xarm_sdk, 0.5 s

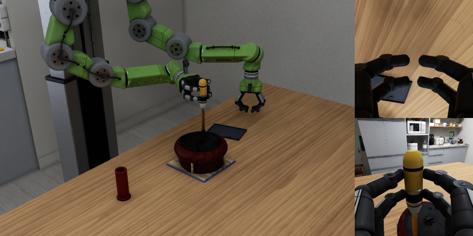R 499 -9 251, 85 -53 1, -53 -85 0, 22, tips 19 -19 145, 18 19 145, -18 19 145, -18 -19 145. L 543 315 52, 3 -8 -100, 95 32 0, 11, tips 18 14 130, 18 -14 130, -18 -13 130, -18 13 130. Base. Camera 1258 -1321 883, -50 75 -43, 84 54 -4
right.set_servo_cartesian([498.5, -8.8, 251.5, 33.3, -89.5, 114.5])
right.set_gripper_position(149)
right.move_thumb(18.6, -19.3, 145.2)
right.move_index(18.4, 18.8, 145.0)
right.move_middle(-18.4, 18.9, 145.1)
right.move_ring(-18.4, -19.2, 145.2)
left.set_servo_cartesian([543.4, 315.5, 51.8, 180.0, 4.9, 108.7])
left.set_gripper_position(76)
left.move_thumb(18.4, 13.6, 130.1)
left.move_index(18.4, -13.7, 130.4)
left.move_middle(-18.4, -13.4, 130.4)
left.move_ring(-18.4, 13.4, 130.4)
base.move(0.0, 0.0, 0.0)

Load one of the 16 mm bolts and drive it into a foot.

right.set_servo_cartesian([498.6, -9.1, 246.7, 56.2, -89.6, 91.6])
right.set_gripper_position(48)
right.move_thumb(17.6, 8.7, 131.2)
right.move_index(19.4, -20.2, 122.0)
right.move_middle(-17.4, -21.1, 121.1)
right.move_ring(-17.4, 20.8, 121.3)
left.set_servo_cartesian([543.5, 315.4, 51.7, 180.0, 4.9, 108.7])
left.move_thumb(18.4, 13.1, 130.1)
left.move_index(18.4, -13.0, 130.3)
left.move_middle(-18.4, -13.1, 130.4)
left.move_ring(-18.4, 13.0, 130.3)
